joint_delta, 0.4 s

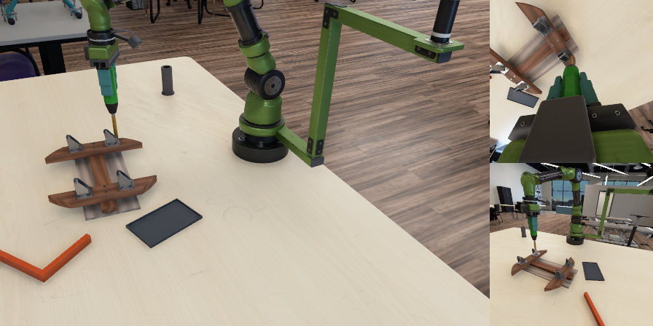R joints -1 19 -29 94 -14 83 -24, 384 -156 200, 0 1 -100, -50 -87 0, 33. Camera 602 977 674, -42 -74 -54, -88 47 3

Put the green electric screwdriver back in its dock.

R500502500505503493502467
